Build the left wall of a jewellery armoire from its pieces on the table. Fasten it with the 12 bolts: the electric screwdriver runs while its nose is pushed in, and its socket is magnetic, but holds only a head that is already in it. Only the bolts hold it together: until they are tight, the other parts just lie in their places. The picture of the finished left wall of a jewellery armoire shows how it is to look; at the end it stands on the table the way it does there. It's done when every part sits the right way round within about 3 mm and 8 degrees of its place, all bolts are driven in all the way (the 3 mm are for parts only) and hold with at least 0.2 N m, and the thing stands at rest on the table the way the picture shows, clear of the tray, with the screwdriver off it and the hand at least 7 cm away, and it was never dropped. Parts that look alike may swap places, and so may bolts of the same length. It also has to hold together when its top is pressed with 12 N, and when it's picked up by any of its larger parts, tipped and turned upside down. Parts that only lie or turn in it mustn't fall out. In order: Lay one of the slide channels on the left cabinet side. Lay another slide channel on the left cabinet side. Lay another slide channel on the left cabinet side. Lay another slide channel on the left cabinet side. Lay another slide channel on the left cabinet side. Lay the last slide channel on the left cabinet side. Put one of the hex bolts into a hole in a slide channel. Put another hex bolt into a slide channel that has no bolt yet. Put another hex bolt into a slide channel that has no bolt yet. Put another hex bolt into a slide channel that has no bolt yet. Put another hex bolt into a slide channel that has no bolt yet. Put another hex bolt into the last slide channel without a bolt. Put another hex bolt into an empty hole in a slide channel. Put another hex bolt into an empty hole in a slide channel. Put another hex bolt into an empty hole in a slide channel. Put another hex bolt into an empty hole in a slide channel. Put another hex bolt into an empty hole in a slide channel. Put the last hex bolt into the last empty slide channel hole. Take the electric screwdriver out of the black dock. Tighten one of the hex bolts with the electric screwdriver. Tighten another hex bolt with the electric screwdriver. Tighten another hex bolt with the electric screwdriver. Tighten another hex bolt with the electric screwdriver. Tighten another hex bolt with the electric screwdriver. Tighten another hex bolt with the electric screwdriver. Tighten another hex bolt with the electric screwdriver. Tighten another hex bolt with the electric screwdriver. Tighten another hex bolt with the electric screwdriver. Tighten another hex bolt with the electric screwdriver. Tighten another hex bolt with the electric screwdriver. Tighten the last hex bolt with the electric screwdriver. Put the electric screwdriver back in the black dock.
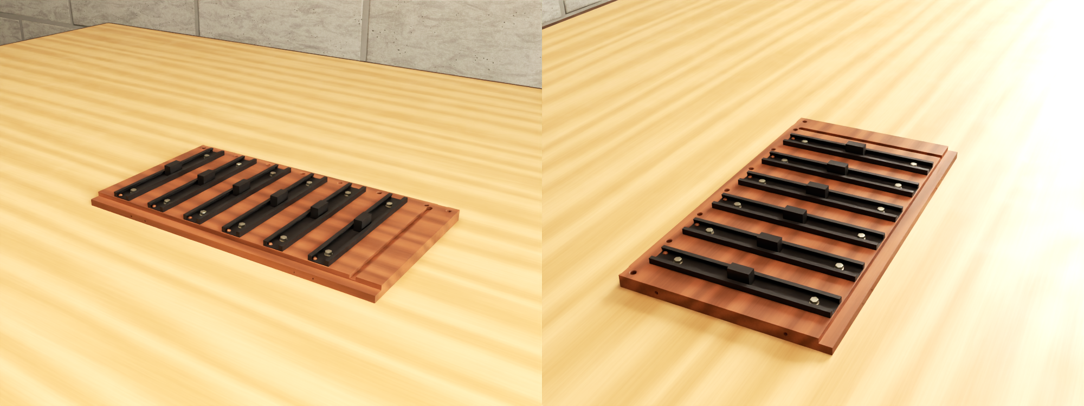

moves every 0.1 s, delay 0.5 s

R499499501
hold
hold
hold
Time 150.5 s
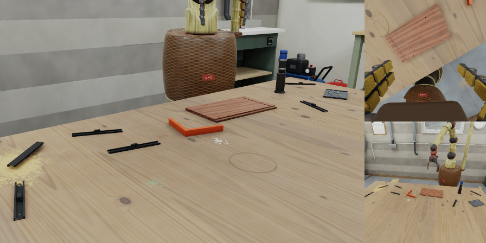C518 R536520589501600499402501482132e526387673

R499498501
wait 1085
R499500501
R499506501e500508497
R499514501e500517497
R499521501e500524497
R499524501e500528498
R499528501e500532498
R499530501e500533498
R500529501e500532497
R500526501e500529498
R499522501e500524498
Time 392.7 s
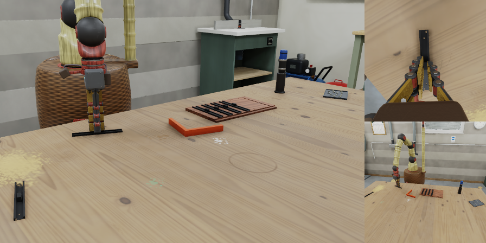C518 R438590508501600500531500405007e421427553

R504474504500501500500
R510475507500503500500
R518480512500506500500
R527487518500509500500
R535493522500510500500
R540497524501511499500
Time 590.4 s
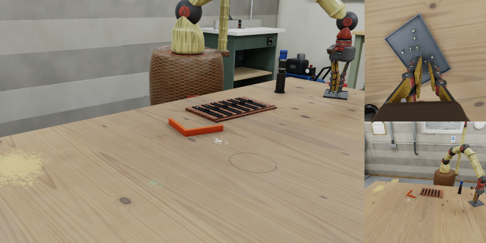C518 R670587637501600502559501419015e590452664

R499500501
hold
hold
hold
hold
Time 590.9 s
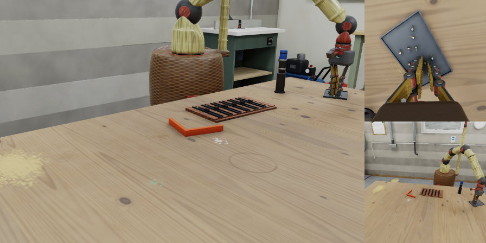C518 R669590636501600501560500420011e591454664

hold
R499499500500500500496
hold
R499499501500500499496
hold
hold
R499499500500500500500
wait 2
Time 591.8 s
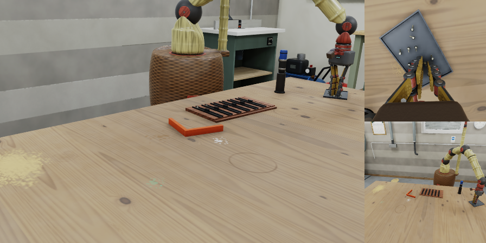C518 R670590637501600501560500420011e591454664

hold
hold
R499498501
R499496501
R498492501
R498485500
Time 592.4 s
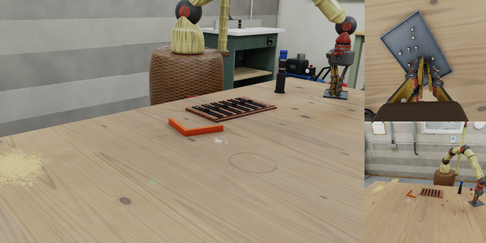C518 R669590637501600501560500420007e591454664

R495480498
R489479492500501500500
R481481486500502500500
R472487478500502500500
R465492473500503500500
R461495470500503501500
R459496469500503501500
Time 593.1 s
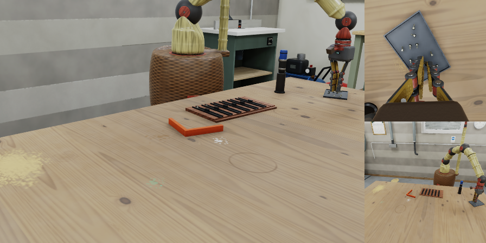C518 R667584635502600501559500419007e588449664

R458498469500504500500
R457497469500504500500
R457497468499503501500
R457498468499503501500
R458499468499504501500
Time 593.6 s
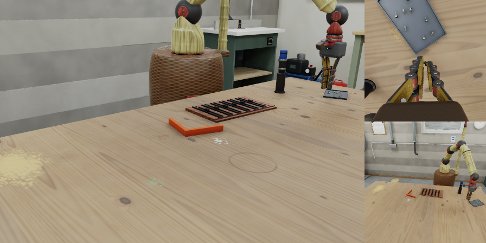C518 R650580620502600501555500417007e577441657

R458499468500504501500
R458498469500503501500
R458498470499503501500
R459497469499504500500
R459496468499504500500
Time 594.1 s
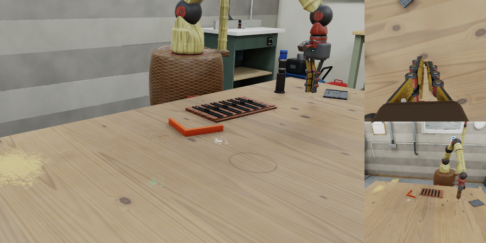C518 R627580602502600501549500413007e566437648

R458496467500504501500
R458497467500503501500
R459497467499503501500
R459497467499504501500
R458498467499504501500
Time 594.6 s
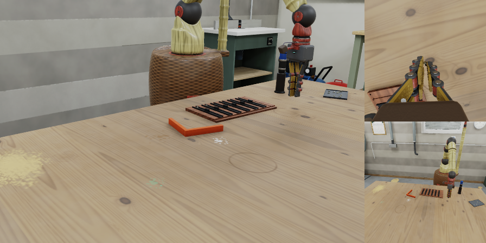C518 R606579584502600501543500410007e555435640

R457499467499503500500
R458499469499503500500
R458498469500504501500
R458497469500504501500
R459497467499503501500
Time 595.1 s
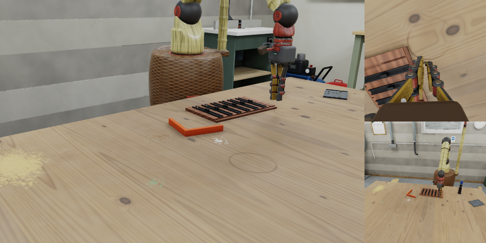C518 R584579566501600501537500407007e544436631

R459498468499503501500
R459499469499504500500
R459498469499504500500
R458497469499503501500
R459497469499503501500
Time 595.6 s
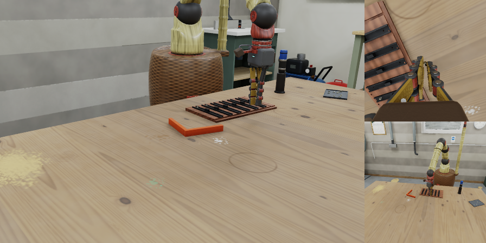C518 R562579548501600501531500405007e533438622

R459498469500504500500
R459498469500504500500
R462498470499503501500
R468501475499503501500
R476505481
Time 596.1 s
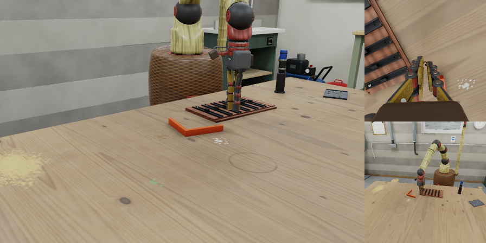C518 R540579531501600500525500403007e522444613

R485509489499501500500
R493510495
R498507500
R500503501
hold
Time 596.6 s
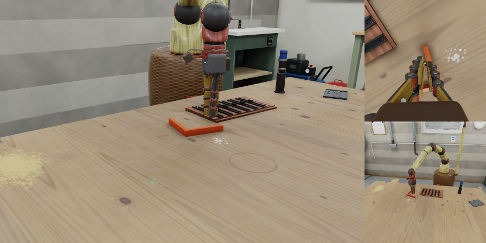C518 R523580516501600501520500402007e514452604

hold
hold
hold
hold
hold
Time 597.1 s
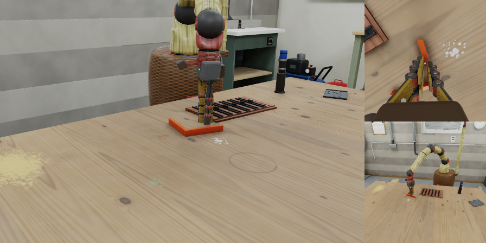C518 R521584514501600500519500402007e513455602

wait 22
R499499501500501500500
R499501502
R499503502500502500500
R499503501500502501500
R499502501
R499502501
hold
R500500501
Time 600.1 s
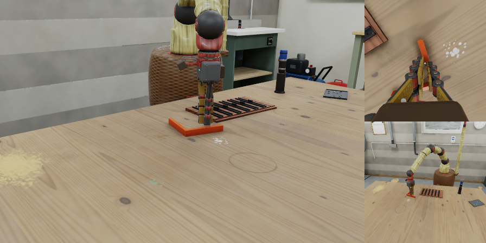C518 R521585514501600500518500402007e513455602

hold
hold
hold
hold
hold
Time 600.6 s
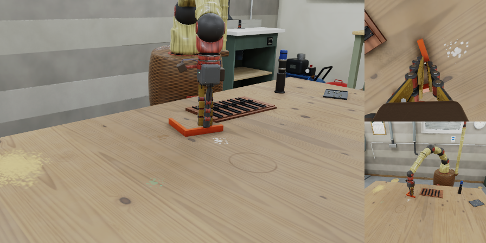C518 R520586514500600500517500401007e513456602

R500500501500500500508
hold
hold
hold
hold
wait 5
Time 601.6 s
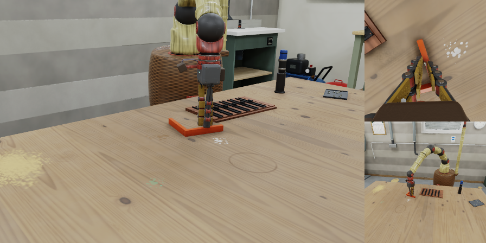C518 R520586514500600500517500401014e513456602

hold
R500499502
R500498502499500503500
R501496501497499507500
R503495501496498510500
R503495502496497514500
R504496503496497516500
R504496502495497517500
R503496501494497517500e524505499
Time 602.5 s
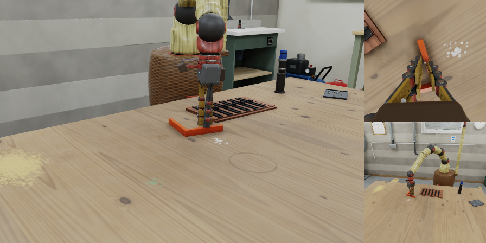C518 R521586514497600499517499401014e515455602

R503496501494497517500
R503497501495497517500
R503499503495497517500
R503498502495497518500
R503497502495497518500
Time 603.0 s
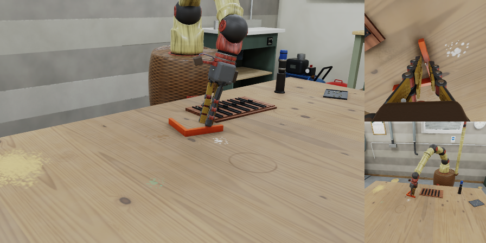C518 R523585515472595490523497403015e526454605

R502499502495497517500
R502499502494497517500
R502500502494497517500
R502500502495497517500
R502500501495496517500
